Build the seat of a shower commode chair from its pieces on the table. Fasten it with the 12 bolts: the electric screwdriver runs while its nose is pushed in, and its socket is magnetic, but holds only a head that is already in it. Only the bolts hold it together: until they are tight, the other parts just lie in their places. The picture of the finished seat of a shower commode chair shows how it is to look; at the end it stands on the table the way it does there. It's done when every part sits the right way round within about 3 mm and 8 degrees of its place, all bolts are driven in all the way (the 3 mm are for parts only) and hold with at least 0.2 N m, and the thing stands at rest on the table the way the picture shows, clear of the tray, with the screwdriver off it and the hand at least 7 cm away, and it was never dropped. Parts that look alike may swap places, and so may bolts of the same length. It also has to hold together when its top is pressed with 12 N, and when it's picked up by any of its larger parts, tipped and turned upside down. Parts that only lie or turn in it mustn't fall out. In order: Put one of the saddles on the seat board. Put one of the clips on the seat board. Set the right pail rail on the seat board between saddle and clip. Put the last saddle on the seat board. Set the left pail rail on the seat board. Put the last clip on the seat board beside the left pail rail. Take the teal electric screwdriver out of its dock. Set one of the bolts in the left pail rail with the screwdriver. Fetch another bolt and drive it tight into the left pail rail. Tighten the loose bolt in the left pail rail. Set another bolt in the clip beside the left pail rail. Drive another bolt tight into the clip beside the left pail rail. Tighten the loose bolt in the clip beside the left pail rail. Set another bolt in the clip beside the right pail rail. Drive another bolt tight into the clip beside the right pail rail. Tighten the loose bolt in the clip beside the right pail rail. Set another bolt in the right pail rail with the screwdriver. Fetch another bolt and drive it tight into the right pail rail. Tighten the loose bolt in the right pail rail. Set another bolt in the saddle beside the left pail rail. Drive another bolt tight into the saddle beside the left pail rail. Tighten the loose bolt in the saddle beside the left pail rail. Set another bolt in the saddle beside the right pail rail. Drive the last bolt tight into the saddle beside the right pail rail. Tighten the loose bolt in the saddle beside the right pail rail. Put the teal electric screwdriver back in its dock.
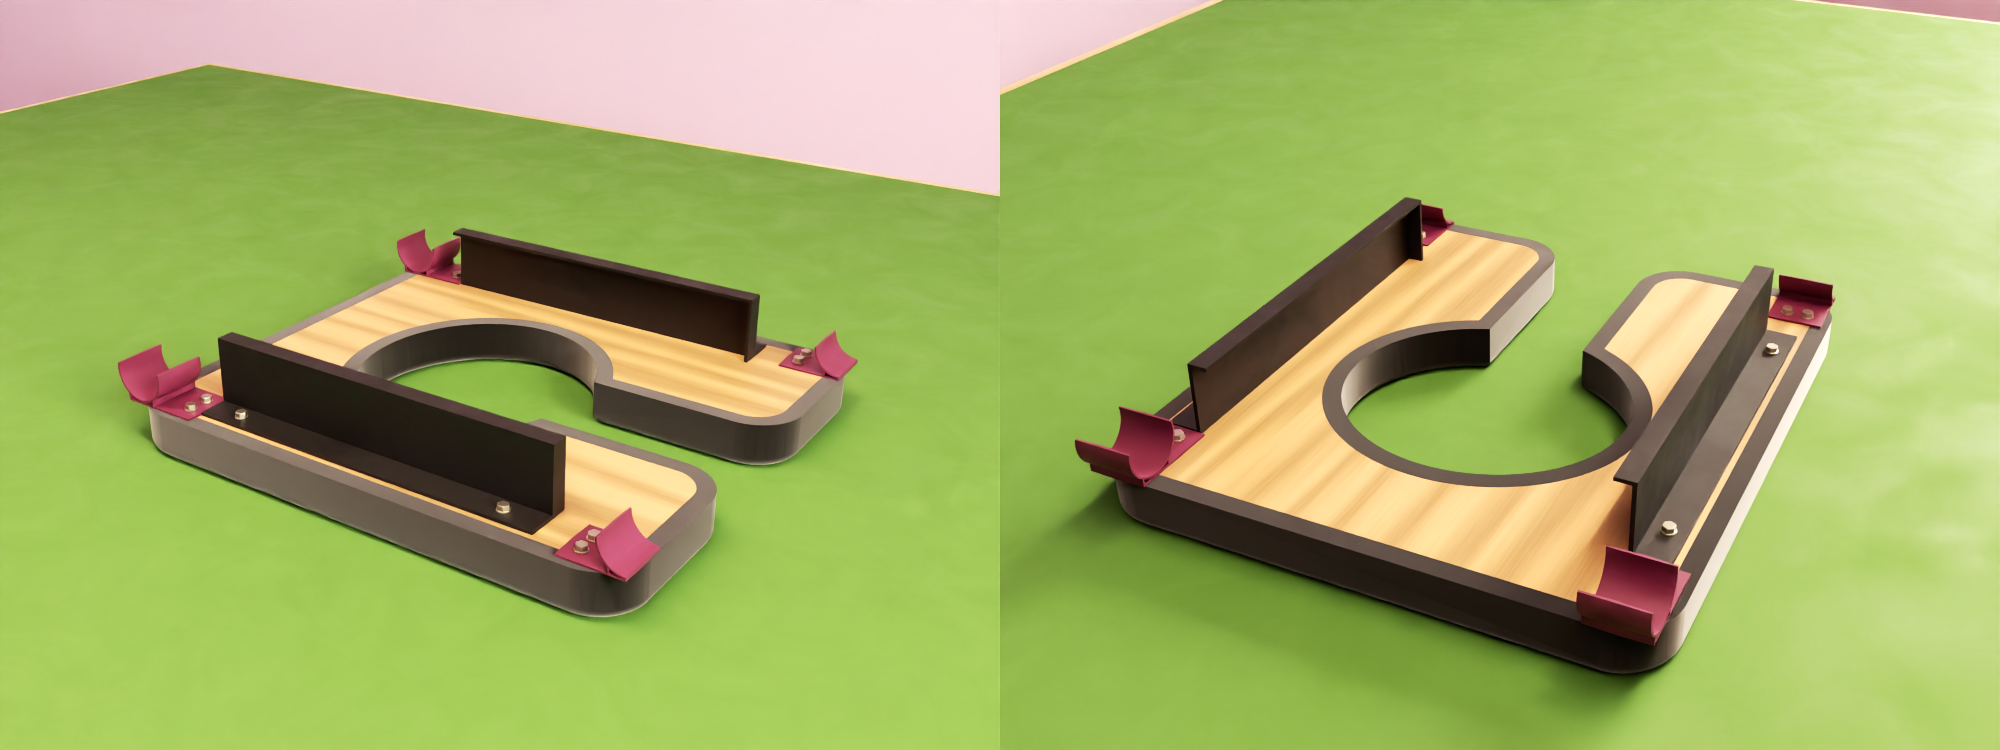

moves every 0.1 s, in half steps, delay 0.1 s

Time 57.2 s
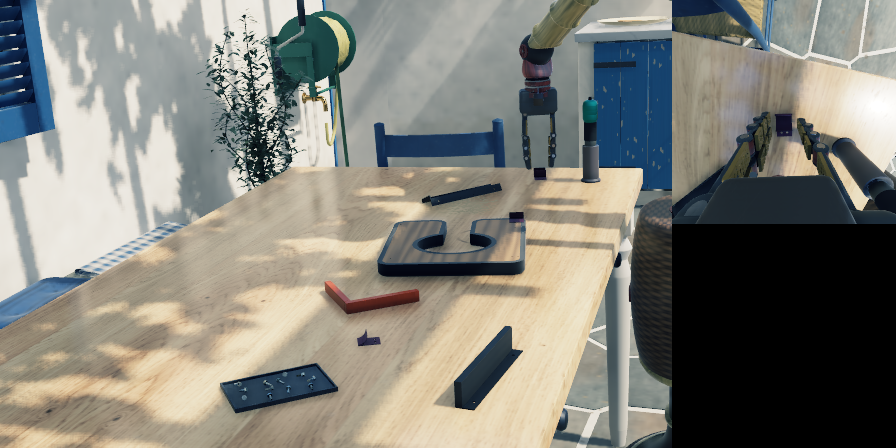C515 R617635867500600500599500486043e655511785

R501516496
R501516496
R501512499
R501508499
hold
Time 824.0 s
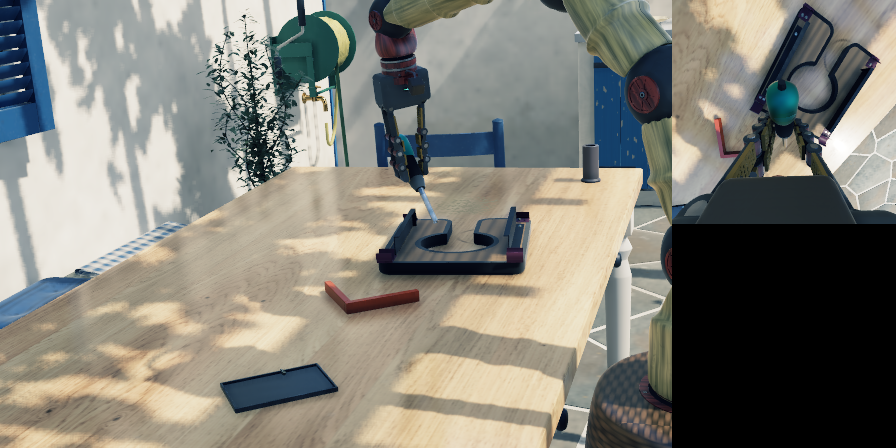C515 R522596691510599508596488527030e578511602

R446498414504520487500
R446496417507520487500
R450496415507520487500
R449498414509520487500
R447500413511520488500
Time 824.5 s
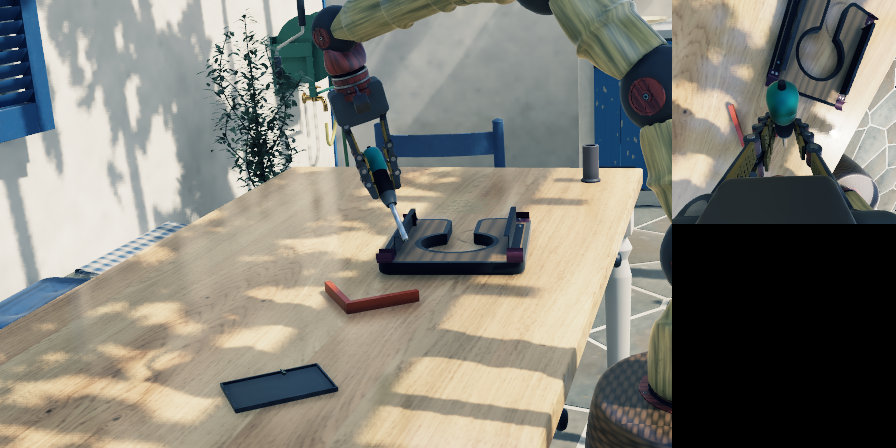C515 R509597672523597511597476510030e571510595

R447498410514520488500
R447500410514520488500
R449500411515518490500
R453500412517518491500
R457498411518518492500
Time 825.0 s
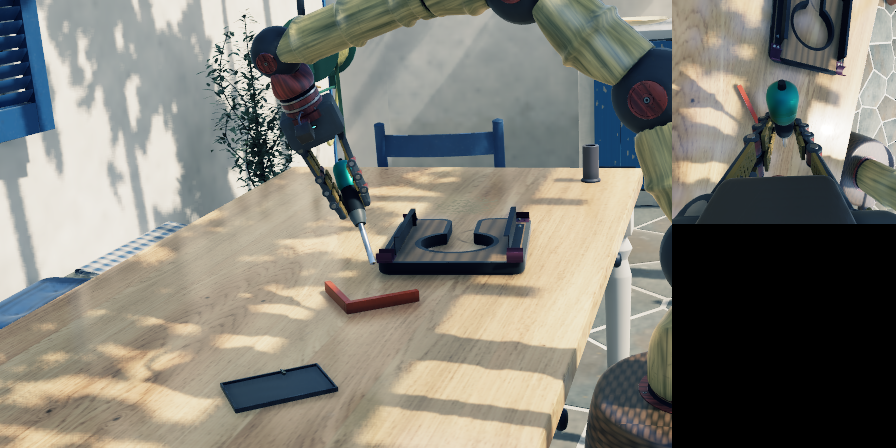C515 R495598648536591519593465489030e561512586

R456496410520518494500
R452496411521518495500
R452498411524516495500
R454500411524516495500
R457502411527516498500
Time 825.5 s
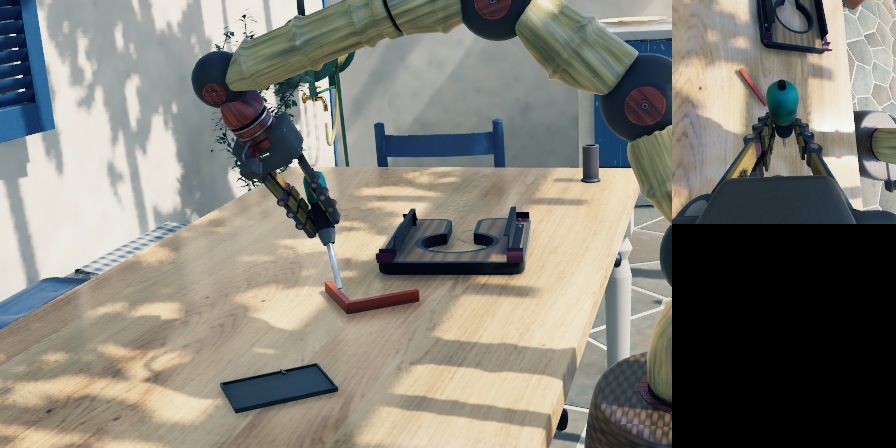C515 R482598624545584530588465467030e550516575

R457502411527516500500
R462506412528516502500
R464508412528516502500
R469512411531516505500
R473518409534516507500
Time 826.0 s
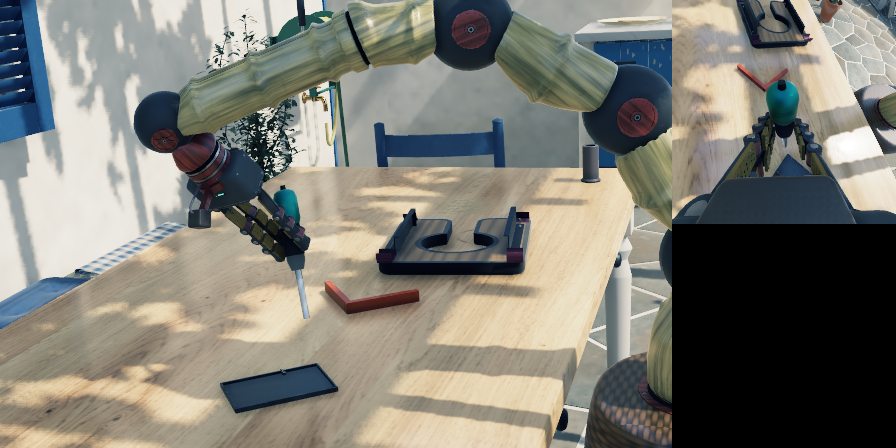C515 R471600600551574544581477446030e539523563

R480524419534514507500
R486530430531512507500
R493530452524508506500
R498528470514506505500
R501518487507504504500
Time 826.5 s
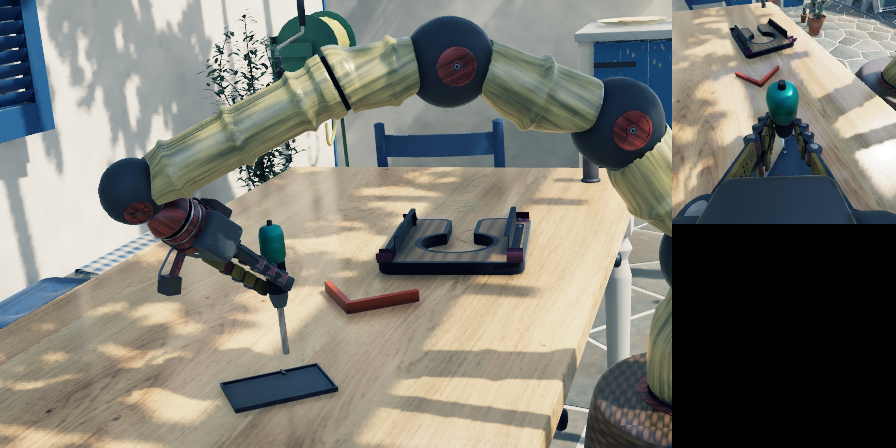C515 R466608582552563558576499434030e531532550

R503510497
hold
hold
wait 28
R504498501
R503504503497500500500
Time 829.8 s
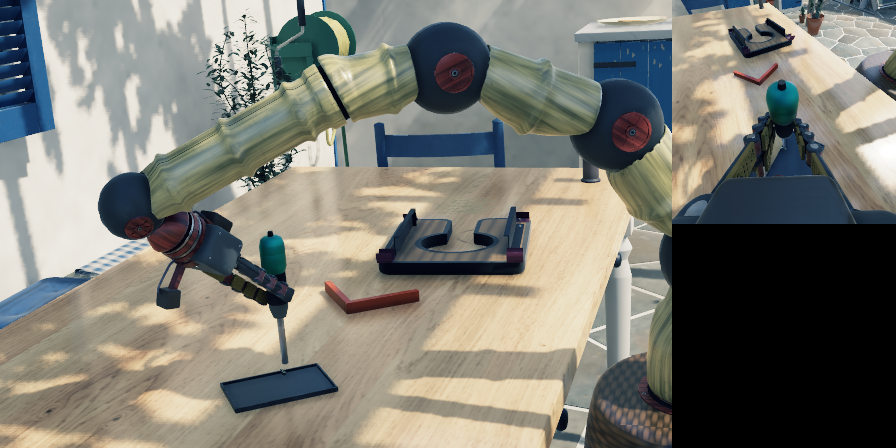C515 R466611581552562559575501433030e530534549

R501506501496500502500
R501508501496500502500
R501506501
R501504501499498501500
R499500499499492501500
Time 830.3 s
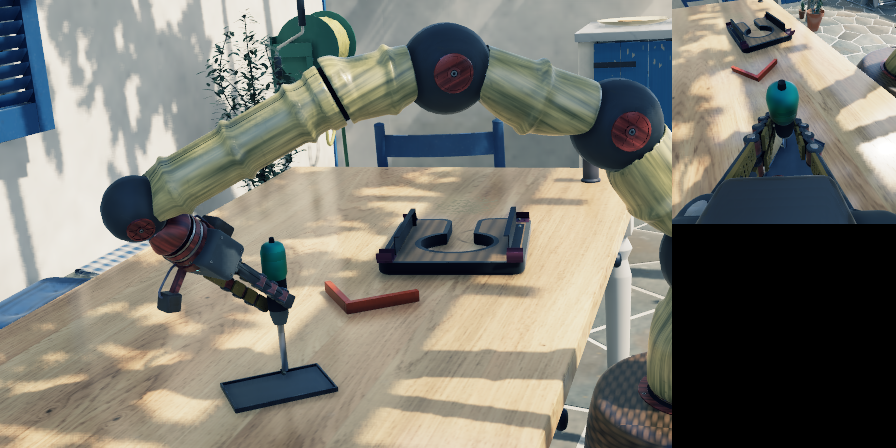C515 R466614581551564557575500434030e529534549

R497500494500480500500
R495500490500468500500
R495500487500460503500
R497498486499458501500
R497498489499458501500
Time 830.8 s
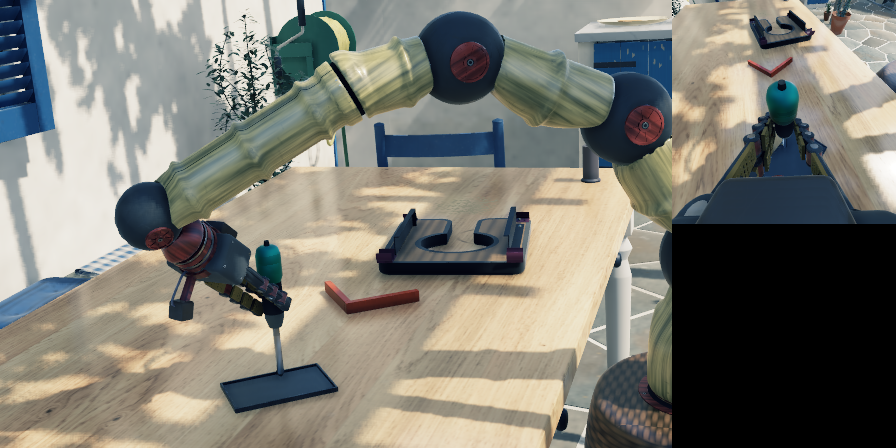C515 R464614579538564567587500451030e535530545

R495500490497458500500
R495498490497458500500
R495498490497458500500
R494498489497458500500
R497498489497458500500
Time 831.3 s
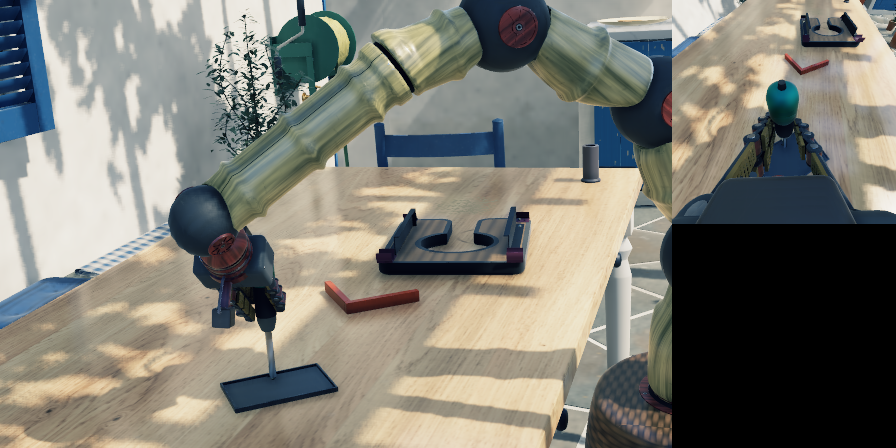C515 R462614576507564577600499492030e549519542

R497498489499458501500
R495498490499458501500
R495498490497458500500
R496498493497458500500
R496496493497458500500
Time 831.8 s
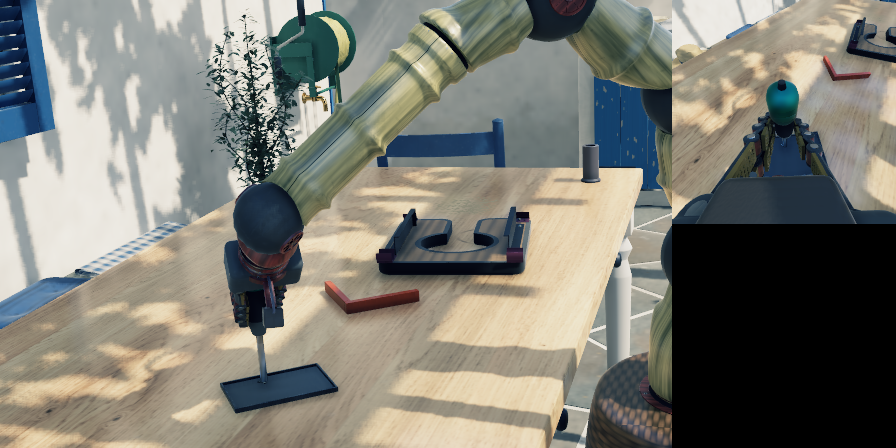C515 R460614573480564574596500527030e560513543

R496498493499458499500
R496498493499458499500
R496498493499464501500
R497496494499472501500
R499492499497484500500
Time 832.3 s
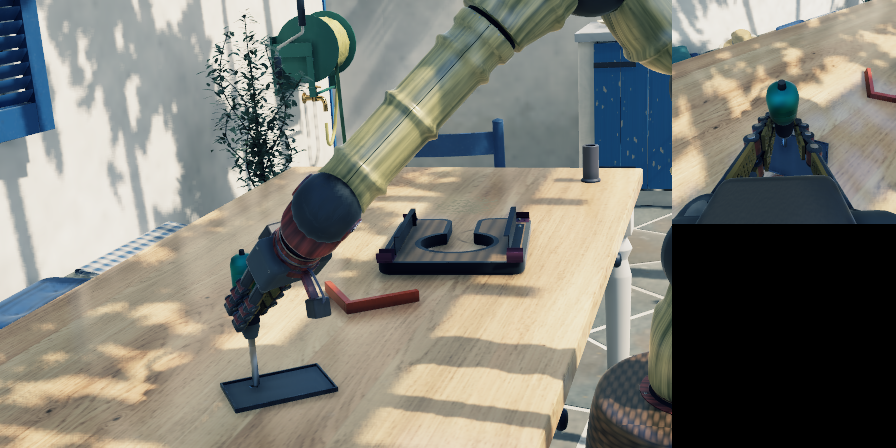C515 R458614571454564561580500560030e573508547

R500484503
R505480510493510502500
R509482519480530506500
R514488529471546508500
R517494535465552508500
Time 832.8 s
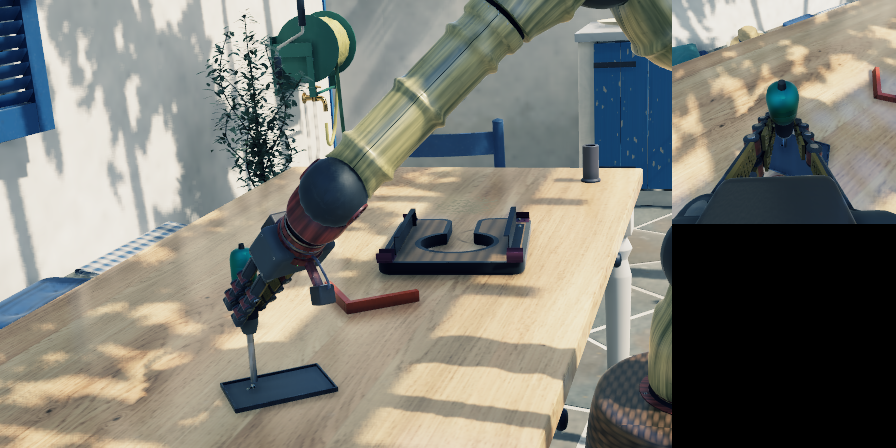C515 R459612573454568557581505558030e576506549

R521498533465556508500
R524498530466556510500
R526502525466558510500
R529502522465558511500
R532506519466556510500
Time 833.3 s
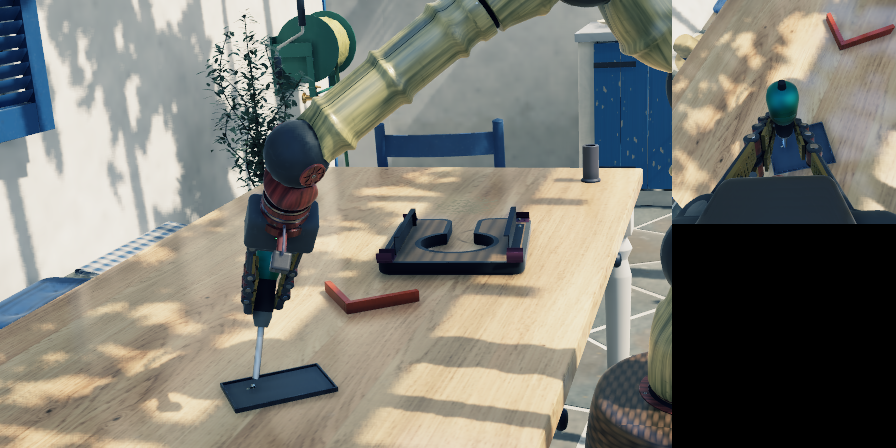C515 R464613581476583550597524507030e573506553

R533508517466556510500
R533510512465556508500
R533510506465556508500
R533510503468556508500
R531510499468556508500
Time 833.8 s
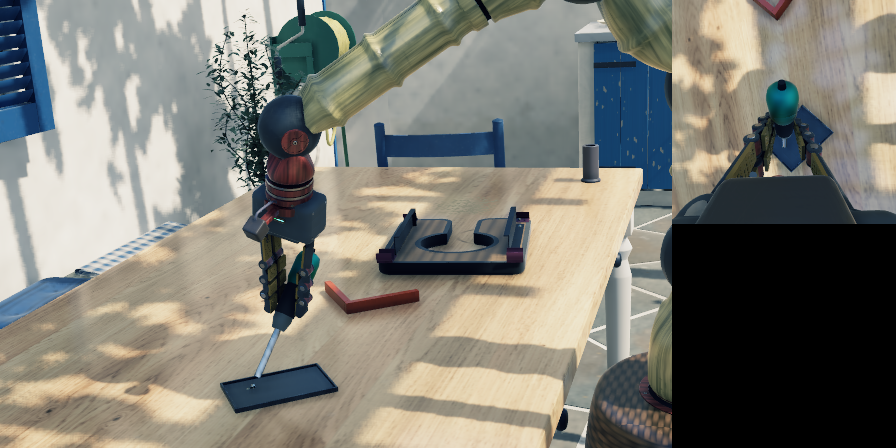C515 R472616584490595530583524450030e573505558

R531512496466556507500
R529512492466556507500
R527512489468552508500
R522510491472544507500
R517506494480532504500
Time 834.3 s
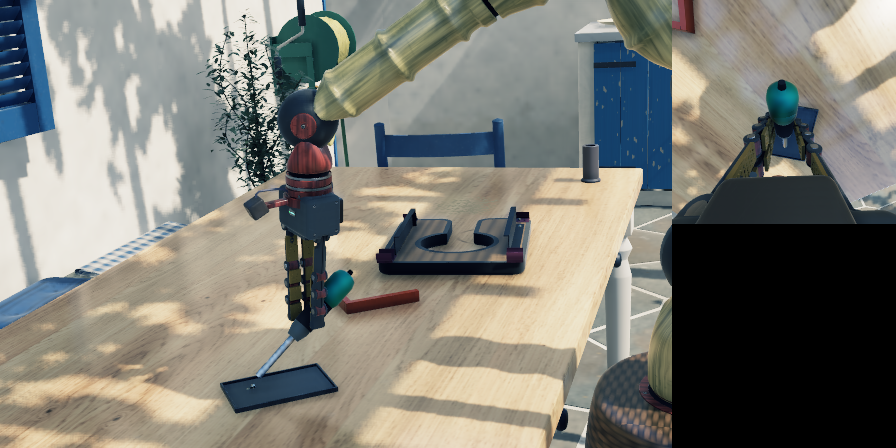C515 R479621582492600504545507411030e577504562

R508500497490516502500
hold
hold
hold
hold
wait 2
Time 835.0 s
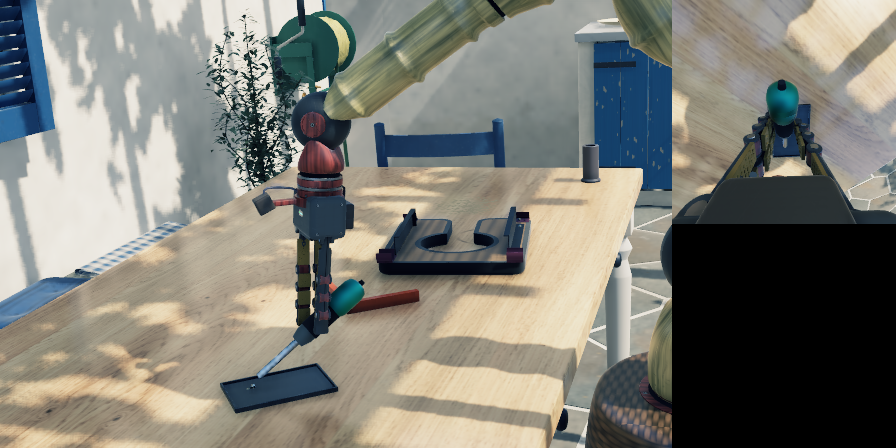C515 R481622581490599496531500405030e578504563

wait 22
R501496501500498500500
R499498504506490503500
R495500506513482504500
R497502503517480505500
R499504501517482508500
R501504501514486508500
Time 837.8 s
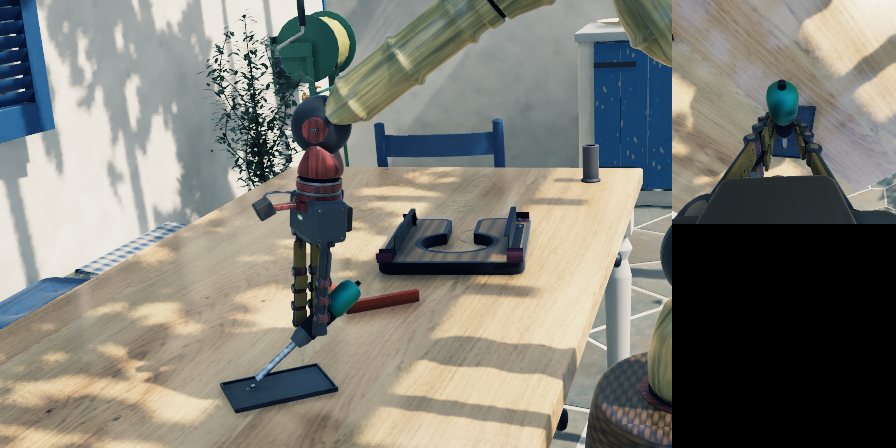C515 R480623582488599503541508409030e579504562

R501502501512490505500
R497500500
R496498499
R496496499
R497496497
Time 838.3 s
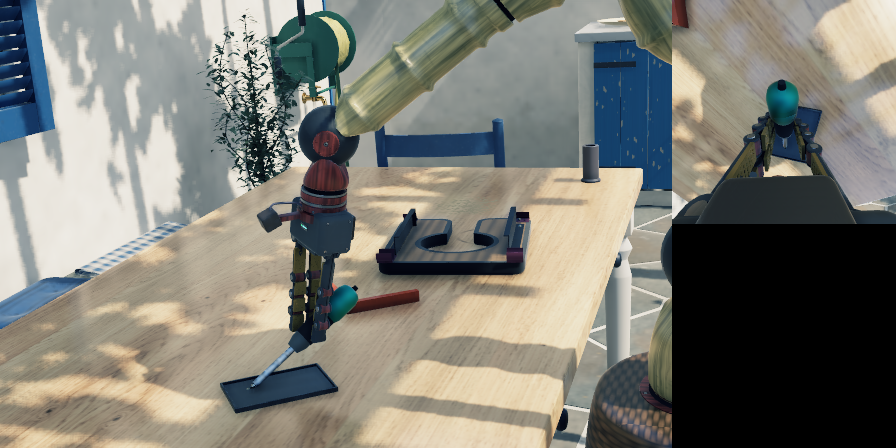C515 R479625582484598510547517414030e580504561

R499496499
R499498499
R499498499499500499500
R499498499494504497500
R496498502483510492500
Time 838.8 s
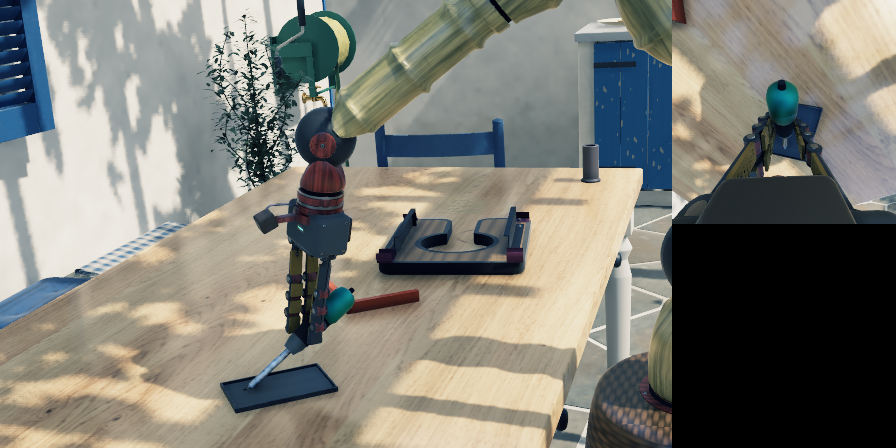C515 R478625581484598509547516413030e578505561

R496498504471516487500
R495498506465522484500
R494498503465524484500
R493498502468524484500
R494498500470522485500
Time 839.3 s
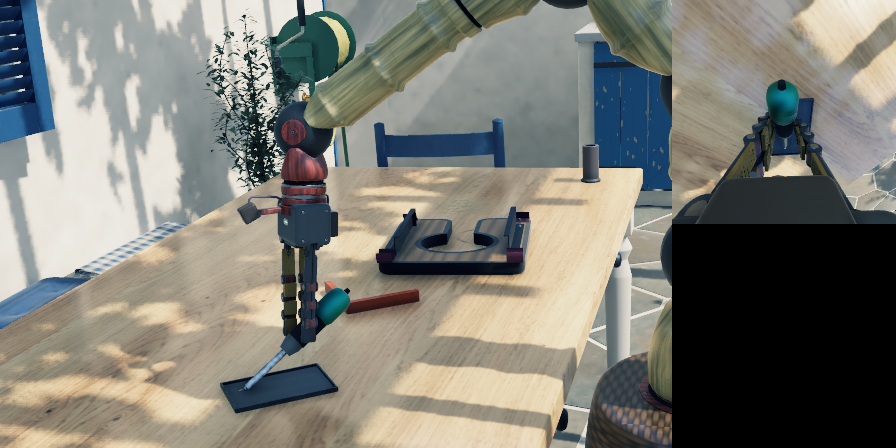C515 R476626581493599487534490406030e570507567

R497498500481514491500
R497498500496504496500
R498496496516492504500
R497496494529480510500
R498498493534476513500
